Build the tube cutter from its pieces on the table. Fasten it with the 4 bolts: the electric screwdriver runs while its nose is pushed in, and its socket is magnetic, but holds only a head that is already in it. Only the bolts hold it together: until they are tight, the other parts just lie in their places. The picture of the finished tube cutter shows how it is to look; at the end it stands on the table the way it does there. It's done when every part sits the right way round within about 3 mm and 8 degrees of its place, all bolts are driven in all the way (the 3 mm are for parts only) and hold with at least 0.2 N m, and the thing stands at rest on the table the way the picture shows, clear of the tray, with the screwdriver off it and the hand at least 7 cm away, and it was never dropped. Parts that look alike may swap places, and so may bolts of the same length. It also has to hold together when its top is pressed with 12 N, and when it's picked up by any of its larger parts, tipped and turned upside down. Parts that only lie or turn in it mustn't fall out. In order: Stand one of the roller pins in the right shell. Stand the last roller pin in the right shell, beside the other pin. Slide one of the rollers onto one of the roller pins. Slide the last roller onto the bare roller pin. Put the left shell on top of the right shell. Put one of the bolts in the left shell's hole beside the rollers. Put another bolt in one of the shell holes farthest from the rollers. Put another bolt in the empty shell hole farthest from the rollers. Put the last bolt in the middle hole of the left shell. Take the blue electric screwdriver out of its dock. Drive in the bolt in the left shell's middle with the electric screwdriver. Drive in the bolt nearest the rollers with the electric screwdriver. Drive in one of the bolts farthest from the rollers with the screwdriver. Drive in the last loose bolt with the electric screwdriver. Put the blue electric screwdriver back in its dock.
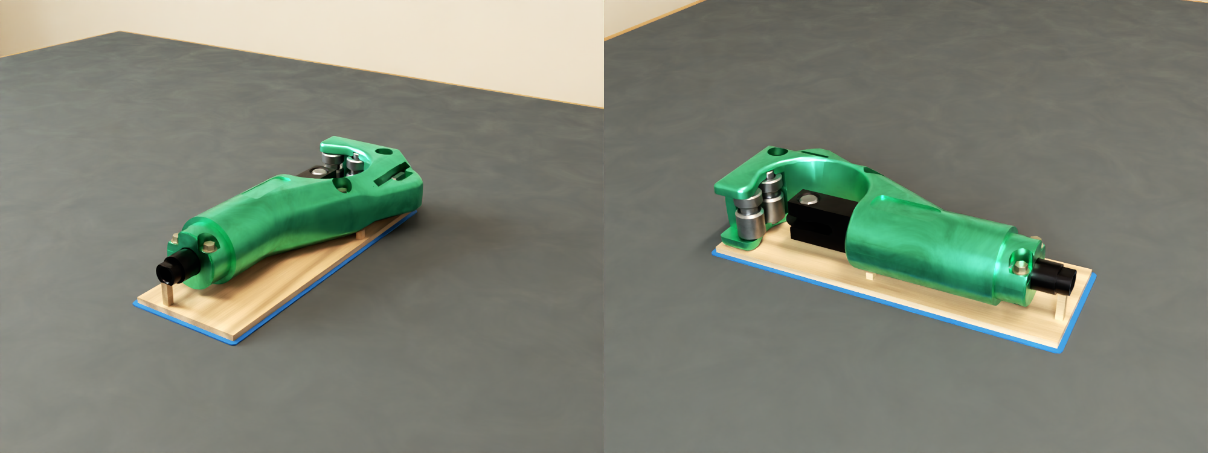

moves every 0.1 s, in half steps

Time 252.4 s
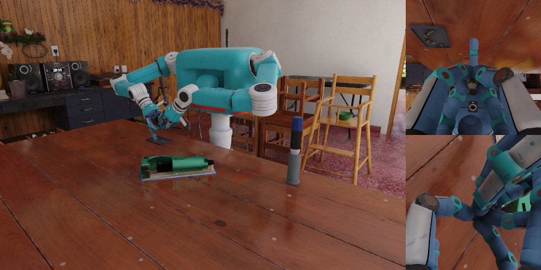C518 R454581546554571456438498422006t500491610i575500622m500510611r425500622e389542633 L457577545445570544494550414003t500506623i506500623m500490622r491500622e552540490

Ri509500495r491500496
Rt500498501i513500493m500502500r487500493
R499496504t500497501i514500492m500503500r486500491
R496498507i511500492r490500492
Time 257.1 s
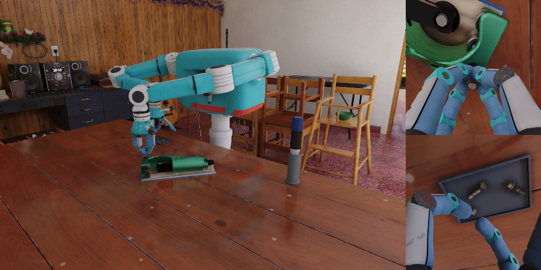C518 R439598595499600500475500403011t500488611i596500609m500512611r405500610e385533641 L445589495500600500476500403002t500505622i506500623m500490622r491500622e516524506

L501512502
L501508502i495500497
L501504502
L501502502
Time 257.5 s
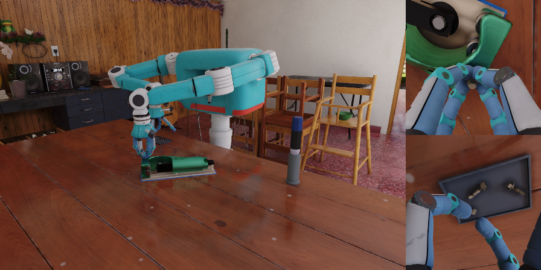C518 R439598595499600500475500403011t500488611i596500609m500512611r405500610e385533641 L445592495500600500476500403001t500505622i505500622m500490622r492500622e515526506

Li497500499
Li497500499r502500499
hold
hold
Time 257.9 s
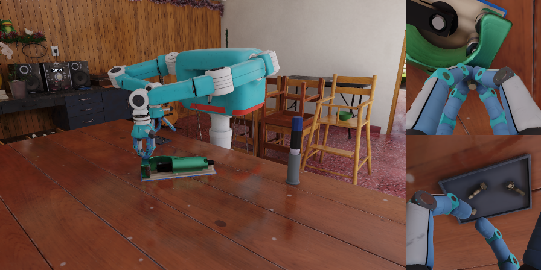C518 R439598595499600500475500403011t500488611i596500609m500512611r405500610e385533641 L445592495500600500476500403000t500504622i505500622m500491622r492500622e515526506

hold
hold
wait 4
L501498504
hold
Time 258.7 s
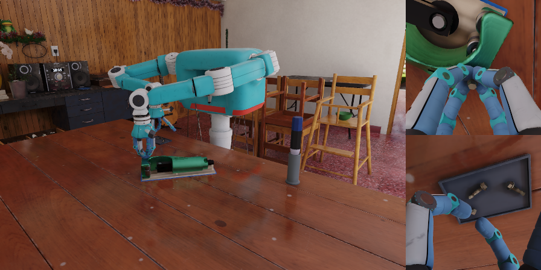C518 R439598595499600500475500403011t500488611i596500609m500512611r405500610e385533641 L445592496500600500476500403000t500505622i505500622m500491622r492500622e515526506

L501500502
L500500500
Lt500498499
L502500499
hold
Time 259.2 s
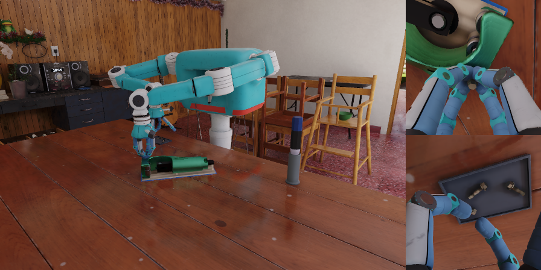C518 R439598595499600500475500403011t500488611i596500609m500512611r405500610e385533641 L445592496500600500476500403000t500505622i505500622m500492621r493500621e515526506

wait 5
Li498500499m500501500r501500500
Lt500499500i499500500m500501500r501500500
Lt500501500i501500500m500499500r499500500
Lt500503500i503500500m500497500r497500500
Lt500504500i504500500m500496500r496500500
hold
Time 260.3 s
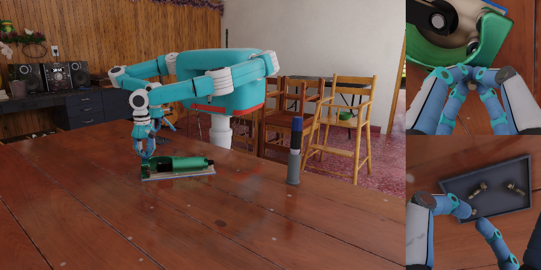C518 R439598595499600500475500403011t500488611i596500609m500512611r405500610e385533641 L445593496500600500476500403001t500505621i506500621m500491621r492500621e515526506

hold
Lt500504501i504500501m500497501r497500501
Lt500506502i506500502m500496501r495500502
L500496500t500507502i506500502r494500502
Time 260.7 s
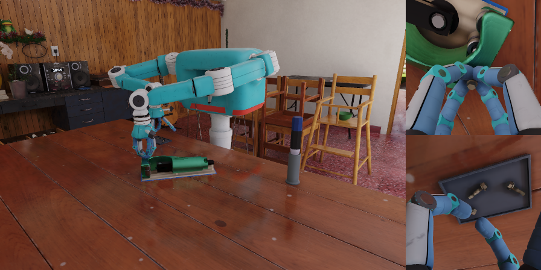C518 R439598595499600500475500403011t500488611i596500609m500512611r405500610e385533641 L445593496500600500476500403006t500507621i507500621m500487621r491500620e515526506

L500494500i506500502m500499500r493500502
L500492500t500506502i506500502m500503500r496500501
L502490501m500504500r500500499
Lt500501501i502500501r504500500
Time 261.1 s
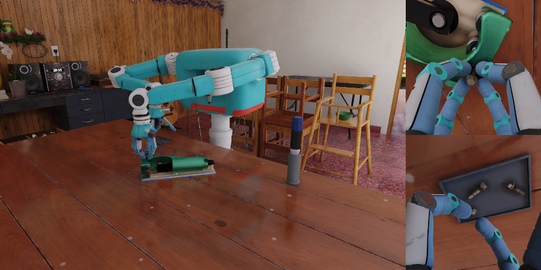C518 R439598595499600500475500403011t500488611i596500609m500512611r405500610e385533641 L445592496500600500476500403012t500514623i513500623m500488622r485500622e515525506

L501494502m500501500r503500500
Lm500499501r501500501
Lm500498501r499500501
Lm500498501
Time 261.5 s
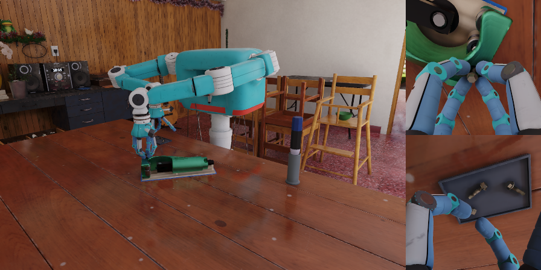C518 R439598595499600500475500403011t500488611i596500609m500512611r405500610e385533641 L445591496500600500476500403012t500513623i514500623m500488623r487500623e515525506

hold
hold
hold
Lm500499500
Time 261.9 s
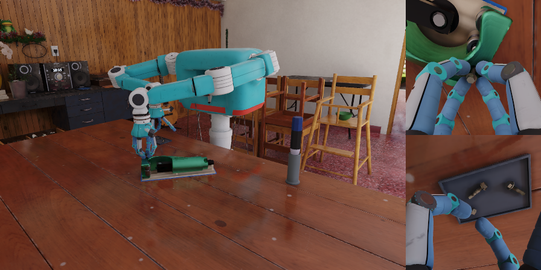C518 R439598595499600500475500403011t500488611i596500609m500512611r405500610e385533641 L445591496500600500476500403013t500513623i514500623m500487623r487500623e515525506

hold
hold
hold
hold
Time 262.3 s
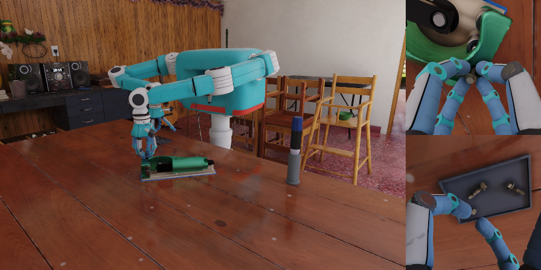C518 R439598595499600500475500403011t500488611i596500609m500512611r405500610e385533641 L445591496500600500476500403014t500513623i514500623m500486623r487500623e515525506

hold
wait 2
L497496497
L494494495
L501494498
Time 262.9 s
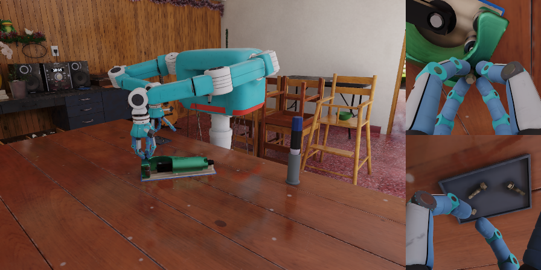C518 R439598595499600500475500403011t500488611i596500609m500512611r405500610e385533641 L444591495500600500476500403014t500513623i514500623m500486623r487500623e514525507

L510496499
L514496504
L510496512
L500496515
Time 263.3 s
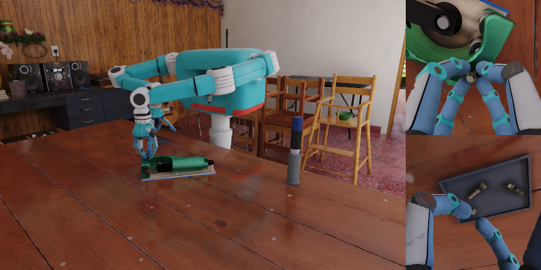C518 R439598595499600500475500403011t500488611i596500609m500512611r405500610e385533641 L446591496500600500476500403014t500513623i514500623m500486623r487500623e517525505

L493496510
L488496503
L489496497
L494496493
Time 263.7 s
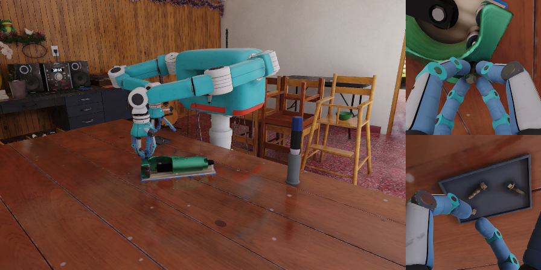C518 R439598595499600500475500403011t500488611i596500609m500512611r405500610e385533641 L444591497500600500476500403014t500513623i514500623m500486623r487500623e514525507

L502494491
L505496496
L507496504
L508498506
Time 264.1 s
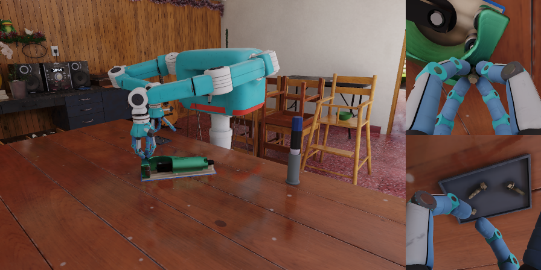C518 R439598595499600500475500403011t500488611i596500609m500512611r405500610e385533641 L444591496500600500476500403014t500513623i514500623m500486623r487500623e515525507

L505496503
hold
hold
hold
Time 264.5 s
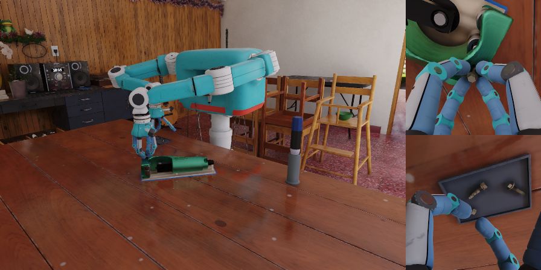C518 R439598595499600500475500403011t500488611i596500609m500512611r405500610e385533641 L445591496500600500476500403014t500513623i514500623m500486623r487500623e515525506

hold
hold
hold
hold
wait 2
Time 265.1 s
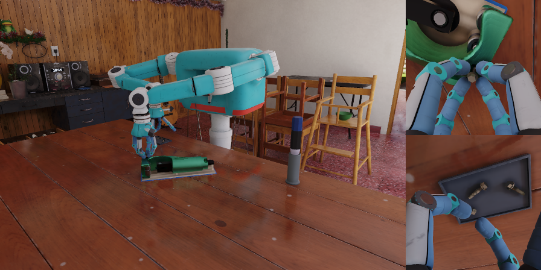C518 R439598595499600500475500403011t500488611i596500609m500512611r405500610e385533641 L445591496500600500476500403014t500513623i514500623m500486623r487500623e515525506

hold
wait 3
L502496501
L508496500
L510496499
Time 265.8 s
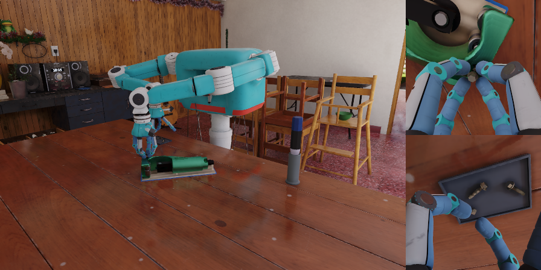C518 R439598595499600500475500403011t500488611i596500609m500512611r405500610e385533641 L445591496500600500476500403014t500513623i514500623m500486623r487500623e516525505

L503496503
L496496509
L490494507
L487494500
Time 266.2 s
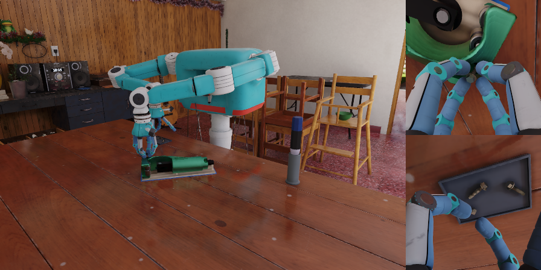C518 R439598595499600500475500403011t500488611i596500609m500512611r405500610e385533641 L445591497500600500476500403014t500513623i514500623m500486623r487500623e515525506

L492496494
L500496487
L507496490
L513496494
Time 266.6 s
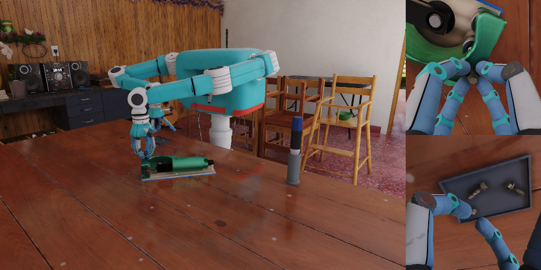C518 R439598595499600500475500403011t500488611i596500609m500512611r405500610e385533641 L444591495500600500476500403014t500513623i514500623m500486623r487500623e514525507

L514496504
L511496509
L500496508
L492496502
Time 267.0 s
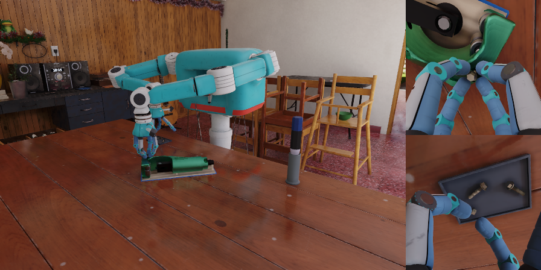C518 R439598595499600500475500403011t500488611i596500609m500512611r405500610e385533641 L446591496500600500476500403014t500513623i514500623m500486623r487500623e516525505

L492496502
L499496502
hold
hold
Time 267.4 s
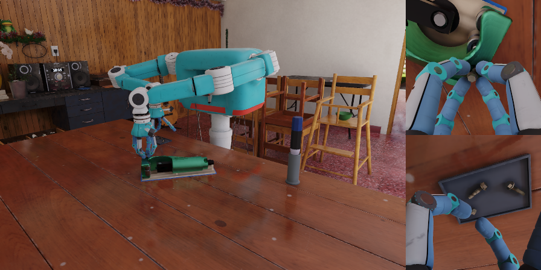C518 R439598595499600500475500403011t500488611i596500609m500512611r405500610e385533641 L445591496500600500476500403014t500513623i514500623m500486623r487500623e515525506

hold
hold
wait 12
L500500500
L500502500t500495500i494500500m500505500r505500500
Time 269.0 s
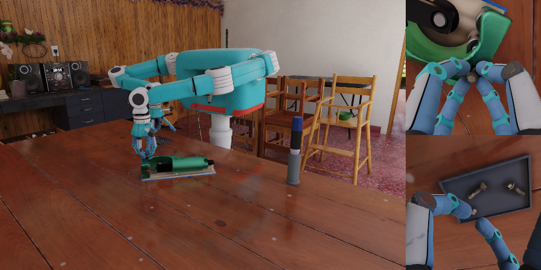C518 R439598595499600500475500403011t500488611i596500609m500512611r405500610e385533641 L445591496500600500476500403014t500513623i514500623m500486623r487500623e515525506

hold
Lt500494500i494500500m500505500r505500500
Lt500494500i494500500m500505500r505500500
Lt500494500i494500500m500505500r505500500
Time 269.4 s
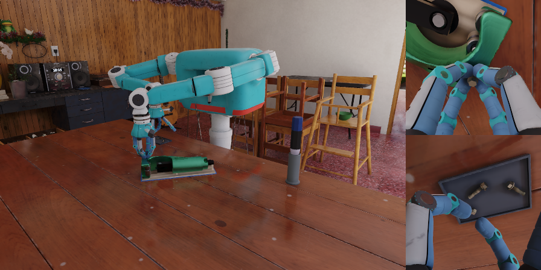C518 R439598595499600500475500403011t500488611i596500609m500512611r405500610e385533641 L445592496500600500476500403003t500507624i508500624m500490624r491500624e515525506

L502498501501500502500t500498499i497500499m500503499r503500499
Lt500496497i493500496m500507496r506500496
Lm500507495
Li494500496
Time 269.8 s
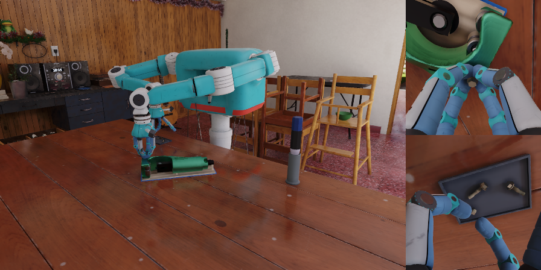C518 R439598595499600500475500403011t500488611i596500609m500512611r405500610e385533641 L445592496499600500476500403002t500506624i507500624m500491624r492500623e516525506

Li495500497m500506497
L501496502
hold
L501492502
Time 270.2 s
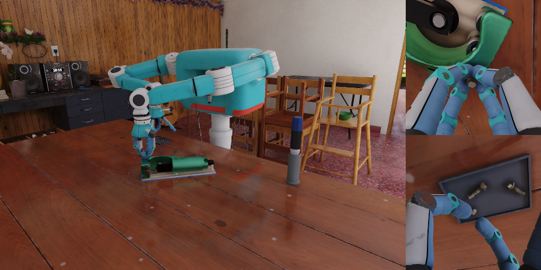C518 R439598595499600500475500403011t500488611i596500609m500512611r405500610e385533641 L445592496499600501476500403001t500506623i507500624m500491624r492500623e516525506

L501488502
L501486502
L501484502
L501484502
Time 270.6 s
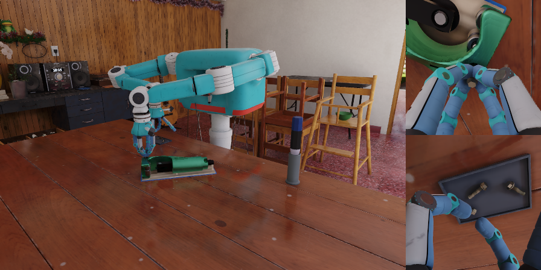C518 R439598595499600500475500403011t500488611i596500609m500512611r405500610e385533641 L445590496499600501476500403001t500506623i507500624m500491624r492500623e516524505

L502484499
L502488499i495499497
Li495499497
Lt500497498i495499497r505499498
